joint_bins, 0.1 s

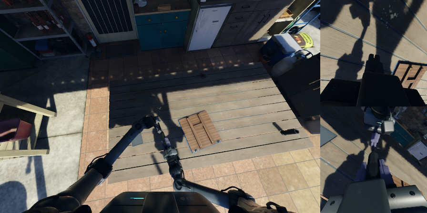R joints -11 23 -78 86 58 0 -23, 267 -36 153, 89 30 -35, 46 -59 66, 29. L joints 8 11 -39 78 -23 -51 91, 433 27 100, 28 -26 -92, 42 -83 37, 2. Torso joints 736. Base. Head 0 69. Camera 216 0 1003, 36 0 -93, 0 -100 0

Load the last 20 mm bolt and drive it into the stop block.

128 128 128 128 128 128 128 0 127 128 128 129 128 127 128 0 128 128 128 128 128 128
